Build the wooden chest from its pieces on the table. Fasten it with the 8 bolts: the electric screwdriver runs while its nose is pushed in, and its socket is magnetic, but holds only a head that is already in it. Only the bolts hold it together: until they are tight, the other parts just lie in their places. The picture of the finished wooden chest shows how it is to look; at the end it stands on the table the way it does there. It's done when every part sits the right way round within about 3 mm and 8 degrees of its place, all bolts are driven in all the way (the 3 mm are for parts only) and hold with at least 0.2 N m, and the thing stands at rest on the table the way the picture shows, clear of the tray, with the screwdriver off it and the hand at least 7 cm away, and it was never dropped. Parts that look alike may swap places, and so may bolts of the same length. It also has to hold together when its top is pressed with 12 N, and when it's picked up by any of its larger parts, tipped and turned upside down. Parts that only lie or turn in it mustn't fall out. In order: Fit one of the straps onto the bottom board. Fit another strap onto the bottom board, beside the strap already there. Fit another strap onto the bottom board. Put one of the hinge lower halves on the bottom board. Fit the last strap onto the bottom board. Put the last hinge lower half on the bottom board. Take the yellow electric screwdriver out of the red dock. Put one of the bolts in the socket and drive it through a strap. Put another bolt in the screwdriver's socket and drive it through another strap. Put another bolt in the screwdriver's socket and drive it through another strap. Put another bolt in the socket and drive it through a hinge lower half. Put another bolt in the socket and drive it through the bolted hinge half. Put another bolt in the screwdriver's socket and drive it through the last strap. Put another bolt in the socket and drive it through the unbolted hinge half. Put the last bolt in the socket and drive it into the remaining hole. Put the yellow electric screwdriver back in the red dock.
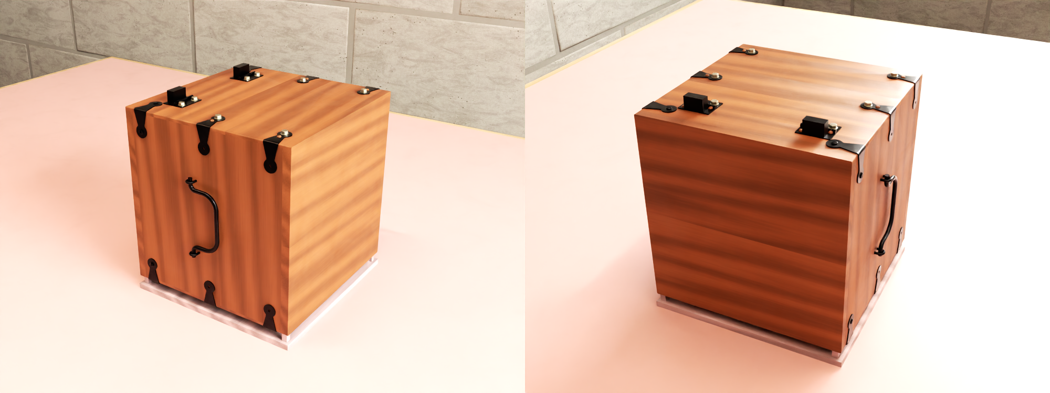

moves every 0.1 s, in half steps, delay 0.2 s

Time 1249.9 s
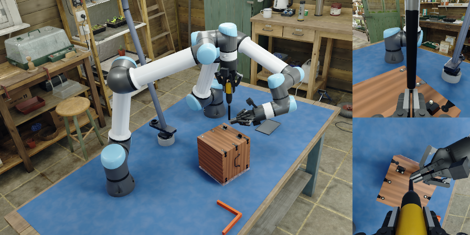C532 R544682590501600499587499451030 L548726590404526501501499600002

R500500500500486500500
R500502500500488500500
R500500500500488500500
R500500500500488500500
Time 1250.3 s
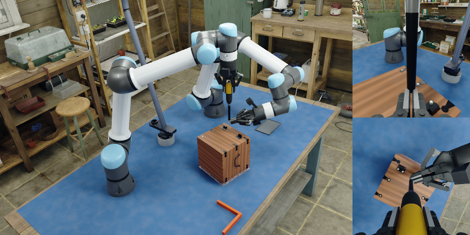C532 R544682590501600499591499460030 L547726590404526501501499600002

R500500500500492500500
hold
hold
hold
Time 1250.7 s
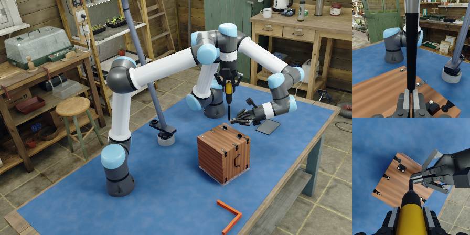C532 R544682590501600500594499466030 L547726590404526501501499600002

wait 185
L500500500500500500503
hold
hold
hold
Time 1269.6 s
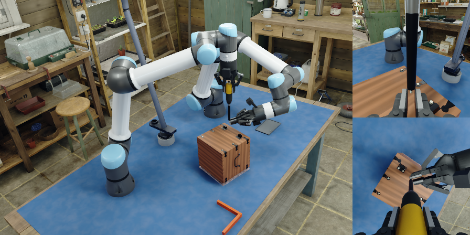C532 R544682590501600500594499466030 L547726590404526501501499600008

hold
hold
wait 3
L506500501
R500496500 L513502500
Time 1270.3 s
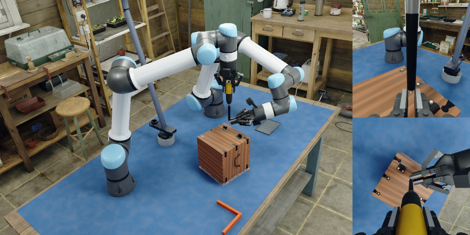C532 R544682590501600500594499466030 L547726590404526501501499600008

R500494500 L525504506500500497500
R502494499 L535506516504500492500
R507500490 L549508531505498484500
R516508478 L559508548507496477500
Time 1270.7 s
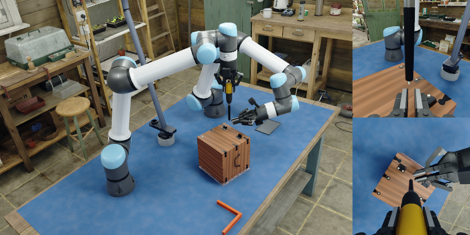C532 R544682590501600500594499466030 L551727591404528501501499600008

R525522461 L567510565508496471500
R532534450 L570512572509496466500
R534542446 L570516575511494461500
R530546454 L570520575511494461500
